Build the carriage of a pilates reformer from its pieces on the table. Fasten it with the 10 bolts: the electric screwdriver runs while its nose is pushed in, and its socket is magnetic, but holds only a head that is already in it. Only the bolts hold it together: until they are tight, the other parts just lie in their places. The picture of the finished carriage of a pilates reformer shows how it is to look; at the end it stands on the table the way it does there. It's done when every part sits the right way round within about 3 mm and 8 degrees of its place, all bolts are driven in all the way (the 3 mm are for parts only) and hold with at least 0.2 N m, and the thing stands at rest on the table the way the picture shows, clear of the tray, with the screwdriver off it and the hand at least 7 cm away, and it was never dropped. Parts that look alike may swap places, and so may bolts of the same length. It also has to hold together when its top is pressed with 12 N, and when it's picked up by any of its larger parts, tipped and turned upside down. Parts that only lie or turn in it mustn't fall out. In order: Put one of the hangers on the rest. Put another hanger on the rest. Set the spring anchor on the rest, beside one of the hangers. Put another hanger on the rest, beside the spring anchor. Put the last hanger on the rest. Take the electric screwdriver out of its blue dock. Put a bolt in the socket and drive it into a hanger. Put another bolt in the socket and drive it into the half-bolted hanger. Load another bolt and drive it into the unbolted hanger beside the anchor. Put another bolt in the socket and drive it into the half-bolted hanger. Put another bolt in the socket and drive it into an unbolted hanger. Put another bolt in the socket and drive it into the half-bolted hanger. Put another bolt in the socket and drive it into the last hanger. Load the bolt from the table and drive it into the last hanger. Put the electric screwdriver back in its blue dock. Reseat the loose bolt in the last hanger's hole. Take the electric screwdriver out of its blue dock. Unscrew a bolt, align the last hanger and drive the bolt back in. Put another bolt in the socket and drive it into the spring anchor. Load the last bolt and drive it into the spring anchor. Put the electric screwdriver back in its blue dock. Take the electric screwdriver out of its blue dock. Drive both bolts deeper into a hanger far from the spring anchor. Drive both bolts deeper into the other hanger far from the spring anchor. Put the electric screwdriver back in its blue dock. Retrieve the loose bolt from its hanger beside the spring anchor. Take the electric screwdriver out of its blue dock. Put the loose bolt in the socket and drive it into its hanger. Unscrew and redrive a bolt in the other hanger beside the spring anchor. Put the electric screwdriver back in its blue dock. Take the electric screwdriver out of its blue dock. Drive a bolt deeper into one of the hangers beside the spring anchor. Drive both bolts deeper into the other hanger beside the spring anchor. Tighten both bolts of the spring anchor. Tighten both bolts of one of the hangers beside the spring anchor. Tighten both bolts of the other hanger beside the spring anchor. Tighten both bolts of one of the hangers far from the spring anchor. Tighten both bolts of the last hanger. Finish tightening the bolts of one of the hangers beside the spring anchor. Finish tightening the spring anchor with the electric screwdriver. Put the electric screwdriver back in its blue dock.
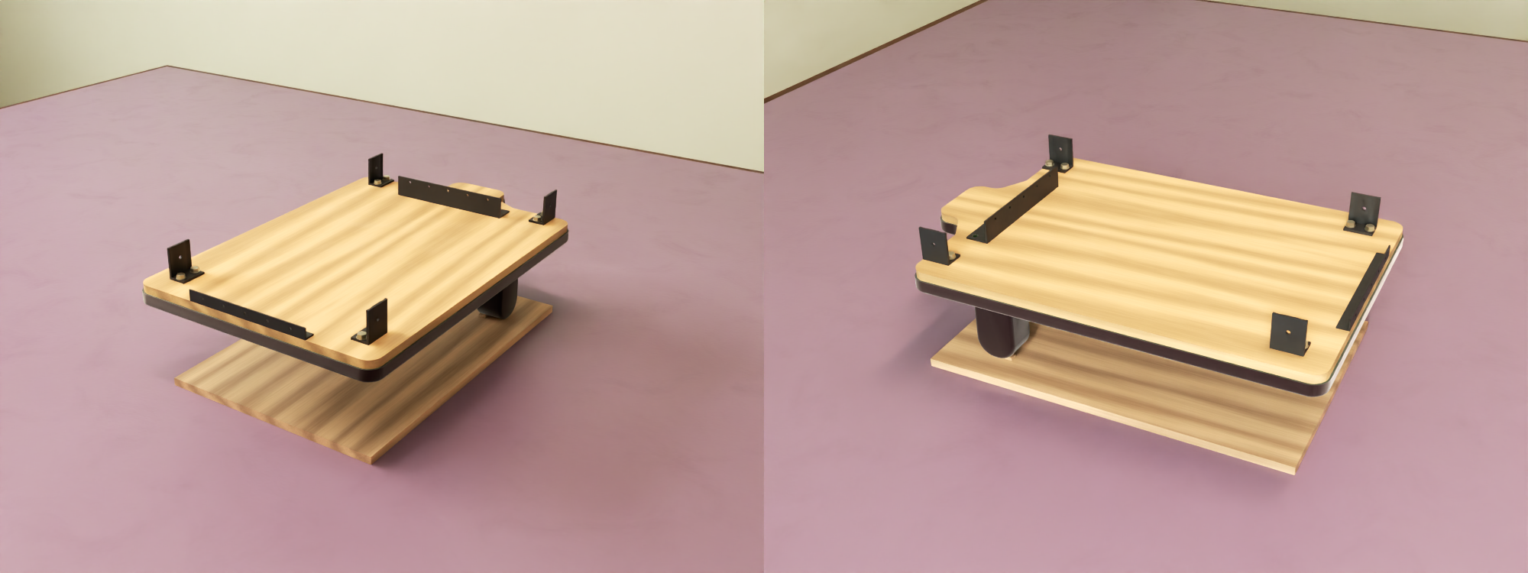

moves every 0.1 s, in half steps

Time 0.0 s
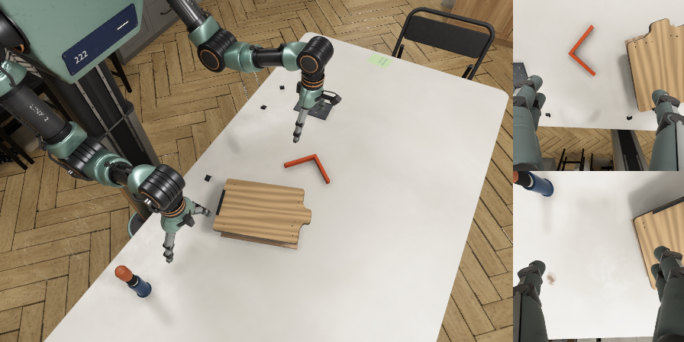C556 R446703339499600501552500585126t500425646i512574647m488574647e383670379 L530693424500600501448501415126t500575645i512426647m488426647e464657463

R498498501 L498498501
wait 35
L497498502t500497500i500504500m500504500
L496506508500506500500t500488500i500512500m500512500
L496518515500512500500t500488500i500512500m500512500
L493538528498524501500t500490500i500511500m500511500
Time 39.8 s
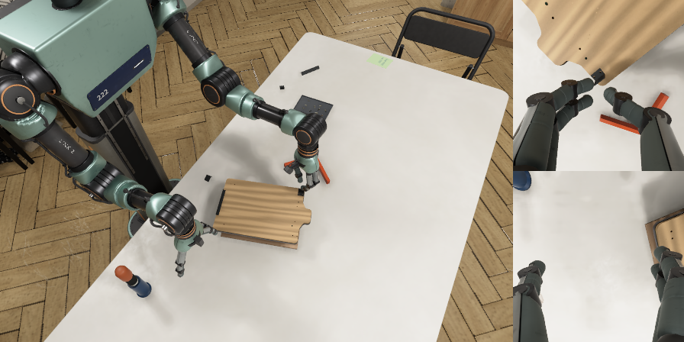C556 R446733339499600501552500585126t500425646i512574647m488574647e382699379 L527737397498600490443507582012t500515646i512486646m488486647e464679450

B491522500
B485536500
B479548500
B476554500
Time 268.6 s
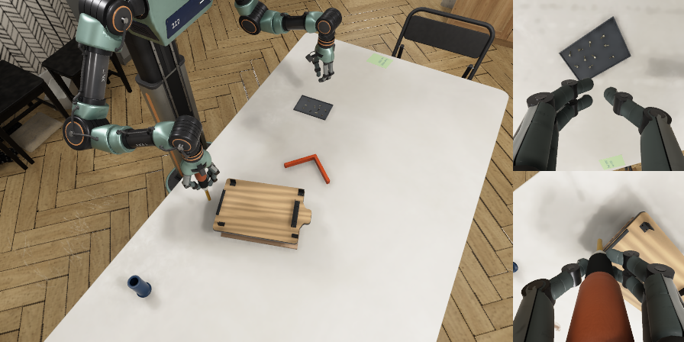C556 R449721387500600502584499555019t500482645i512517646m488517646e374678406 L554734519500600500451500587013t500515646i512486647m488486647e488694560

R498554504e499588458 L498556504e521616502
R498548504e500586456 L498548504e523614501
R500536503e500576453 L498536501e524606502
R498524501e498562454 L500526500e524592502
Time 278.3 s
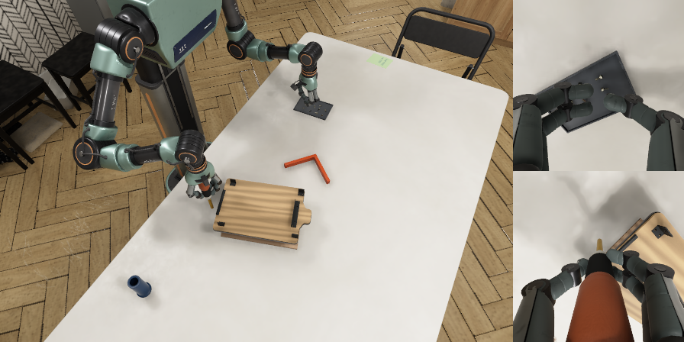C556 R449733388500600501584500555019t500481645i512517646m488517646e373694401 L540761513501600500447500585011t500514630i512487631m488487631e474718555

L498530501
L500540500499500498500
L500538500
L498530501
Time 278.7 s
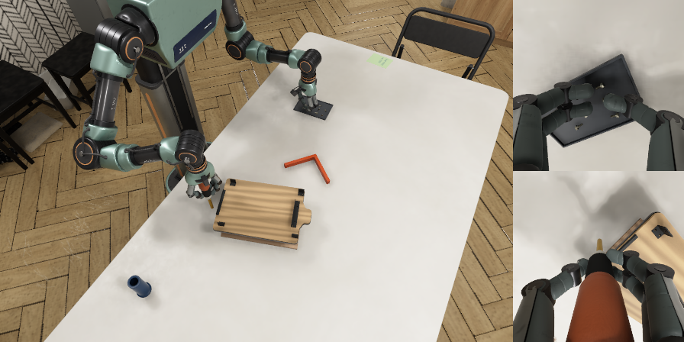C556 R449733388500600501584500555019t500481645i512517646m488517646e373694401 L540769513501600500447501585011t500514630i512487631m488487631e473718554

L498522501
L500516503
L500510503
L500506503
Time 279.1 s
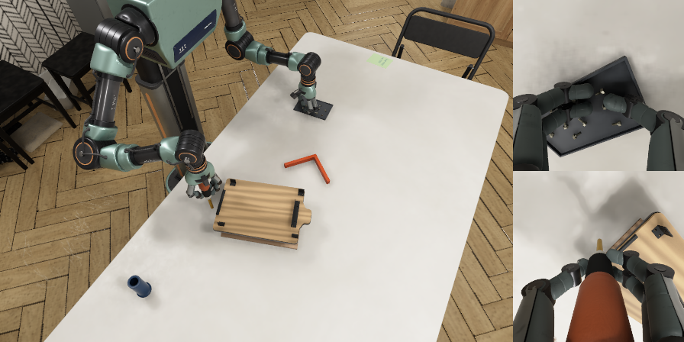C556 R449733388500600501584500555019t500481645i512517646m488517646e373694401 L540772513501600500447501585011t500514630i512487630m488487631e472718555

L498502501
hold
Lt500495500i500505500m500505500
hold
Lt500495500m500505500
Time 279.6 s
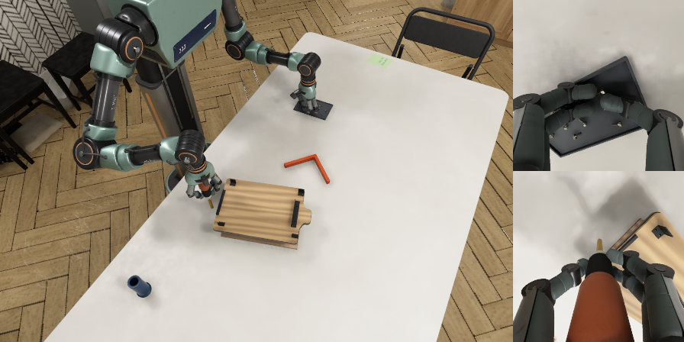C556 R449733388500600501584500555019t500481645i512517646m488517646e373694401 L540772513501600500447501585003t500510629i512491630m488490631e472718555

Lt500496500i500505500m500505500
Lt500497500i500505500m500505500
Lt500499500i500502500m500501500
Lt500499499i500501499m500501499
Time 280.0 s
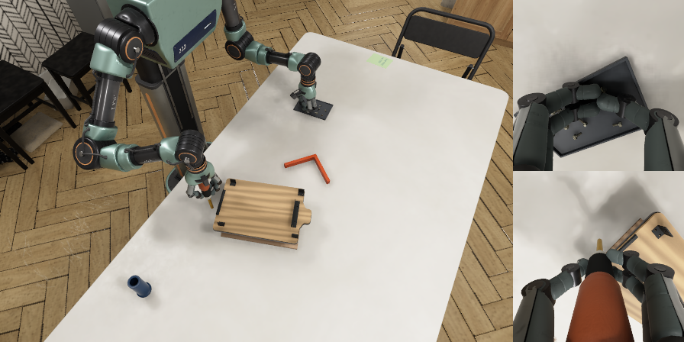C556 R449733388500600501584500555019t500481645i512517646m488517646e373694401 L540772513501600499447501585000t500507629i512494630m488494630e472718554

Lt500497498i500502499m500503499
Lt500496497i500504498m500504498
L498498504
L498494504t500498499i500502499m500501499
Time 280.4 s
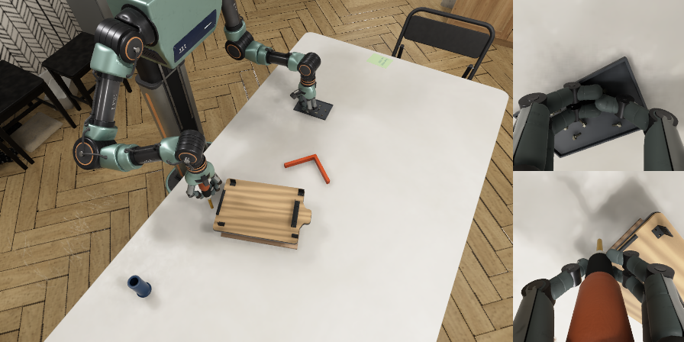C556 R449733387500600501584500555019t500481645i512517646m488517646e373694401 L540772513501600500447501585000t500505628i512496629m488496629e472718555

L500488503t500499500i500501500m500501500
L498482501
L501474502
L500468503
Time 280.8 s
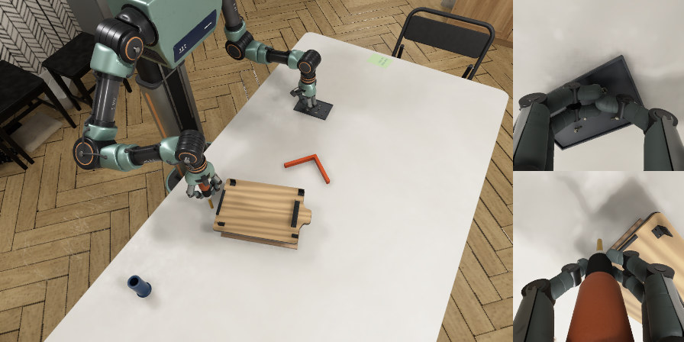C556 R449733388500600501584500555019t500481645i512517646m488517646e373694401 L540768513501600500447501585000t500506628i512496630m488496630e472718555

L501466502t500498499
L500470503
hold
L500492503
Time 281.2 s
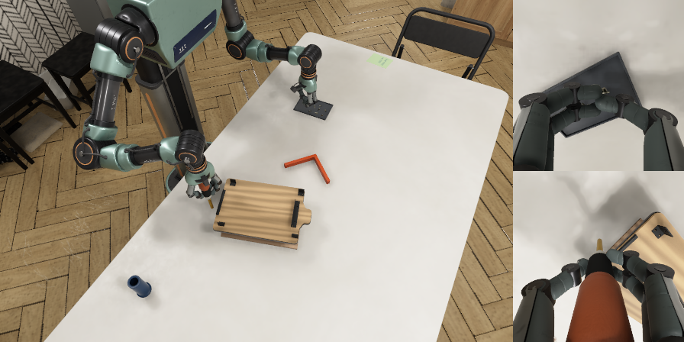C556 R449733388500600501584500555019t500481645i512517646m488517646e373694401 L540764513501600500447501585000t500505628i512496630m488496630e473718555

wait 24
Rm500473485
hold
hold
hold
hold
hold
hold
hold
L496498505
L490498507500502500500
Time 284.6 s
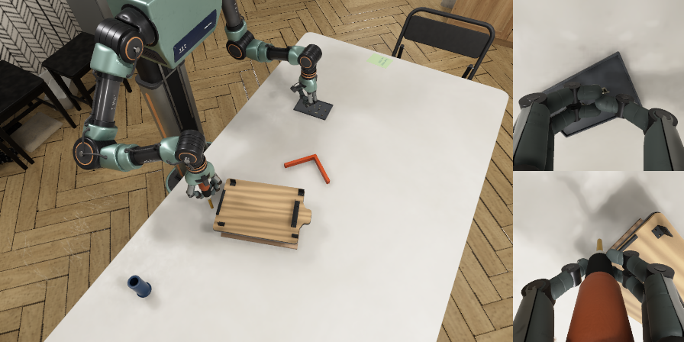C556 R449733388500600501584500555019t500481645i512517646m488517646e373694401 L540764513501600500447501585000t500505628i512496630m488496630e473718555

L484498512500506500500
L481504514500508500500
L482512513500506500500
L487522510500504500500
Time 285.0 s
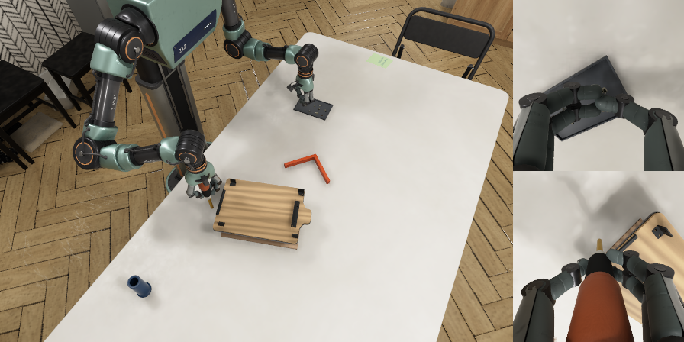C556 R449733388500600501584500555019t500481645i512517646m488517646e373694401 L537765515501600500451501587000t500505628i512496630m488496630e470718557

L490528507
L495526504
L498520501
L500514500
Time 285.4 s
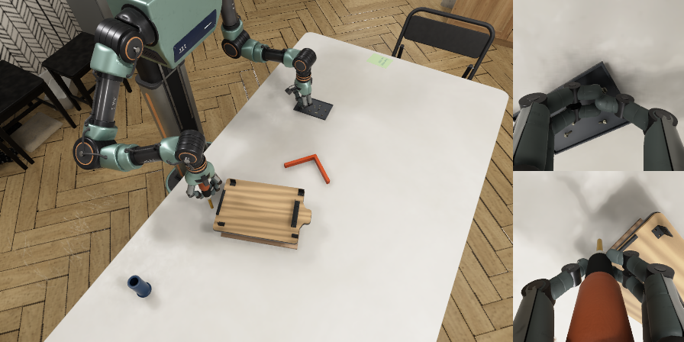C556 R449733388500600501584500555019t500481645i512517646m488517646e373694401 L536770516501600500452501588000t500505628i512496630m488496630e468718558

L500508500t500499499
Lt500503500i500497500m500497500
L498500501t500507501i500493501m500493501
Lt500509501i500491501m500491501
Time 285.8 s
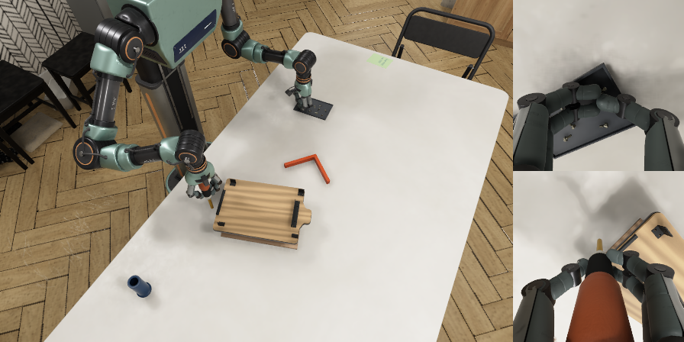C556 R449733388500600501584500555019t500481645i512517646m488517646e373694401 L536771516501600500452501588000t500508629i512493630m488494630e468718557

hold
Lm500496500
hold
hold
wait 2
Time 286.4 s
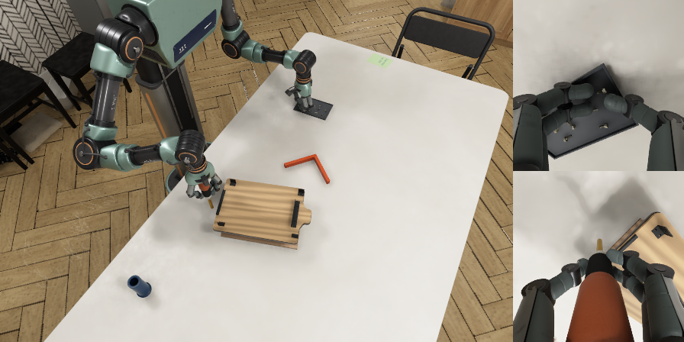C556 R449733388500600501584500555019t500481645i512517646m488517646e373694401 L536771516501600500452501587011t500515629i512486631m488487631e468718557

L500494503
L500484503
L500472503
L500460503
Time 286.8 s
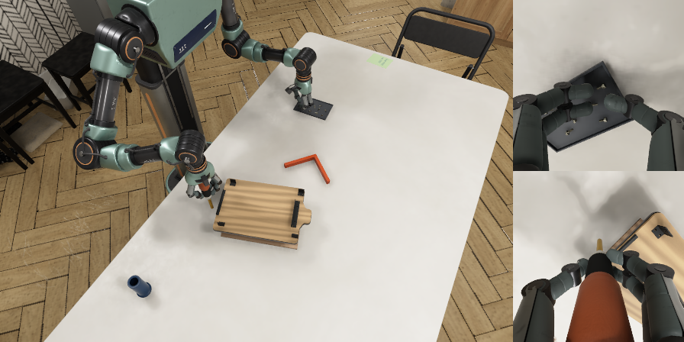C556 R449733388500600501584500555019t500481645i512517646m488517646e373694401 L536768516501600500452501588011t500515629i512486631m488487631e468718558

L501454502
L501452502
L501458502
hold
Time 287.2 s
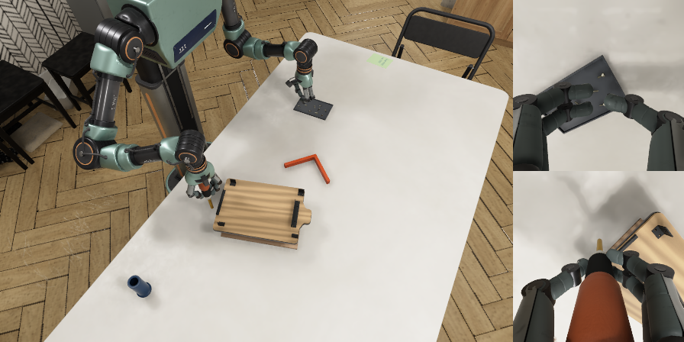C556 R449733388500600501584500555019t500481645i512517646m488517646e373694401 L536759516501600500452501587011t500515629i512486631m488487631e470718558

hold
hold
L500498503
hold
hold
hold
hold
hold
hold
hold
hold
hold
hold
hold
hold
L498498501
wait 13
L500508503500510500500
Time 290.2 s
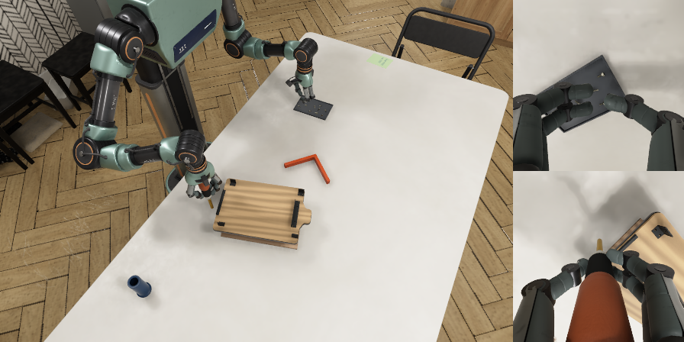C556 R449733388500600501584500555019t500481645i512517646m488517646e373694401 L536759516501600500452501587011t500515629i512486631m488487631e471718557

L498522501500524500500
L497538500500538500500
L496548498500548500500
L497546500500542500500
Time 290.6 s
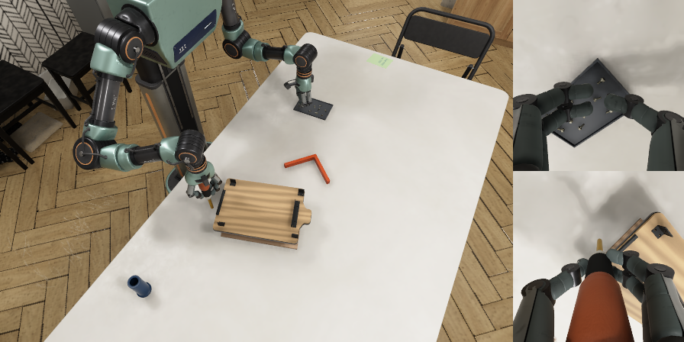C556 R449733388500600501584500555019t500481645i512517646m488517646e373694401 L536766515501600500474500597011t500515629i512486631m488487631e469718557

L498536501500524500500
L498524501
L497516502
L497508502
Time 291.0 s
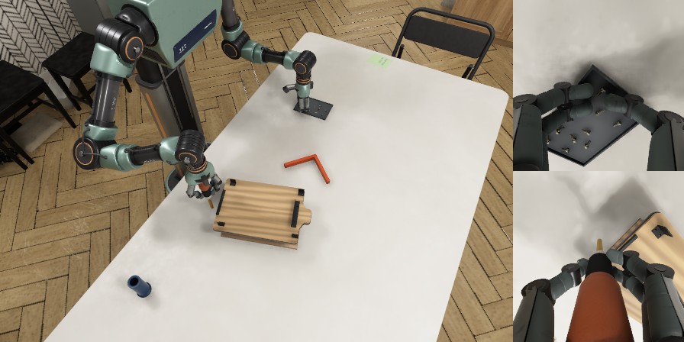C556 R449733388500600501584500555019t500481645i512517646m488517646e373694401 L535772515500600500485500599011t500515629i512486631m488487631e468718557

L498506501t500498500i500502500m500502500
Lt500494500i500504500m500505500
Li500504501m500505500
Li500503501m500505500
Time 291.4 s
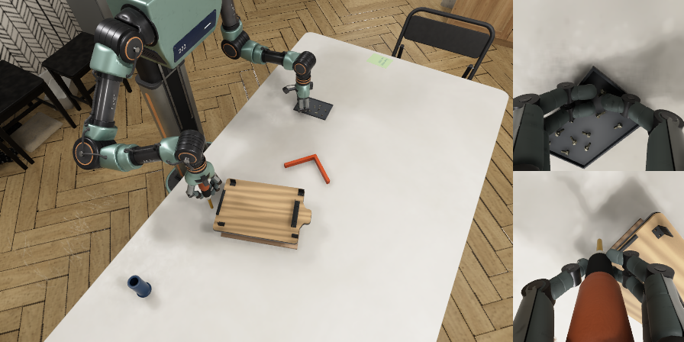C556 R449733387500600501584500555019t500481645i512517646m488517646e373694401 L535772515501600500484500599003t500510629i512490629m488490631e468718557

L498502504t500496500i500503501m500505500
Li500503501m500505500
Lt500496500i500503501m500503500
Lt500500499i500500501m500501499
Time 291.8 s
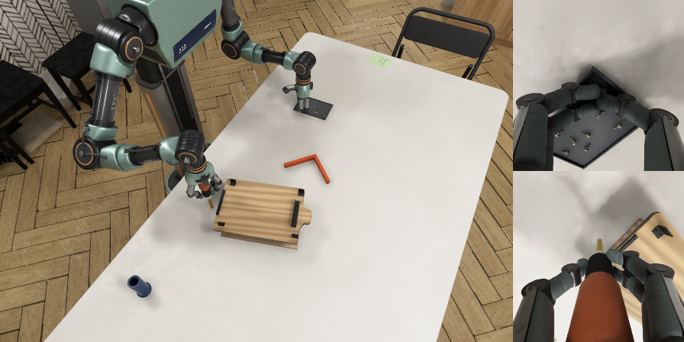C556 R449733388500600501584500555019t500481645i512517646m488517646e373694401 L535772515501600500484500599000t500507630i512494630m488495631e468718557

Lt500498498i500501499m500503498
Lt500496497i500503499m500504498
Li500503499m500504498
Lt500497499i500502500m500502499
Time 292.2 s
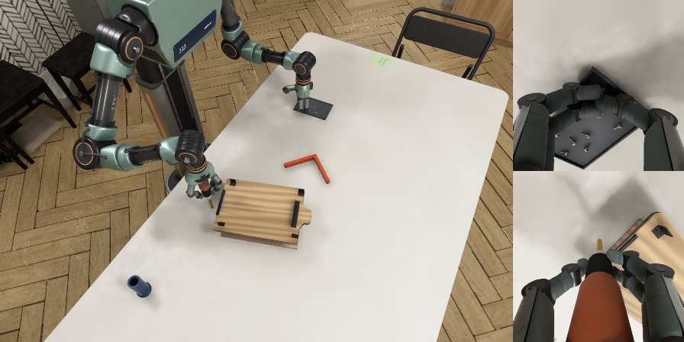C556 R449733388500600501584500555019t500481645i512517646m488517646e373694401 L535772515501600500484500599000t500505628i512495629m488497630e468718557

Lt500499500i500501500
L498498504
L498496504
L500490503
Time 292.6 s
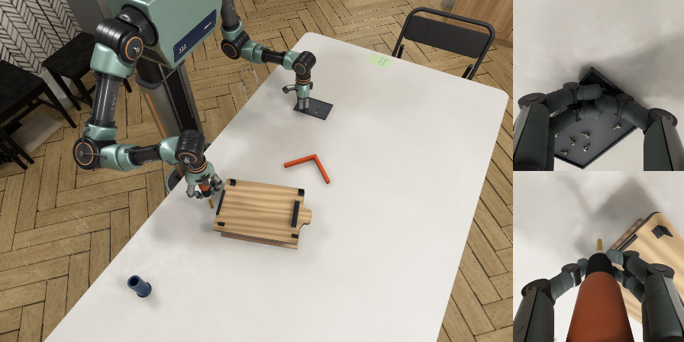C556 R449733388500600501584500555019t500481645i512517646m488517646e373694401 L535772515500600500484500599000t500505629i512495630m488497630e468718557

L501486502
L501478502t500498499
L500470503
L500466503
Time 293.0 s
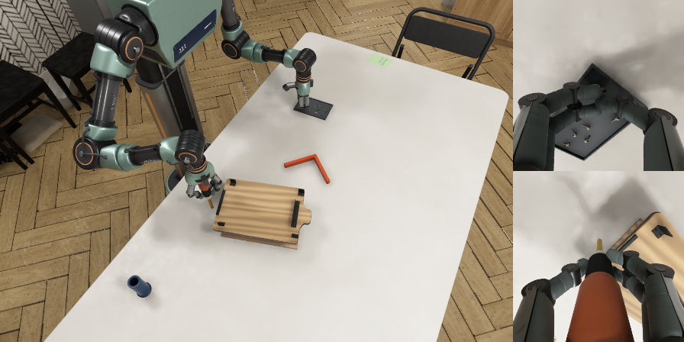C556 R449733388500600501584500555019t500481645i512517646m488517646e373694401 L535768515501600500484500599000t500505629i512495630m488497630e468718557

L500468503
L501478502
hold
hold
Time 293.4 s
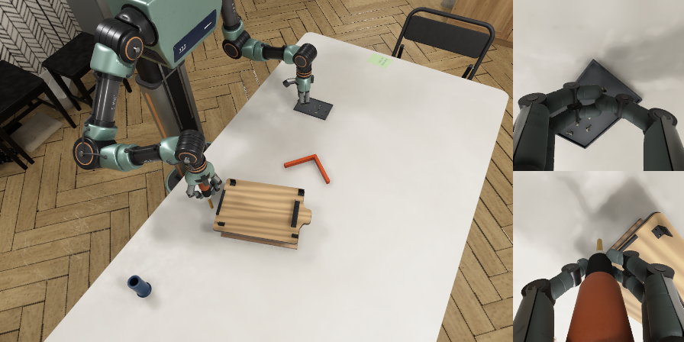C556 R449733388500600501584500555019t500481645i512517646m488517646e373694401 L536764515501600500484500599000t500505629i512495630m488497630e469718557

hold
hold
L497498502
hold
L498498501
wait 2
